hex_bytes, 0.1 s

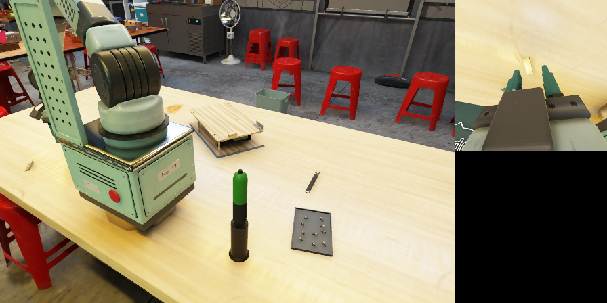R -582 519 962, 1 100 0, 100 -1 -3, 44. Camera 579, 0 51 86, 100 1 0

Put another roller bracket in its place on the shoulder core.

7F67E683B800800800882
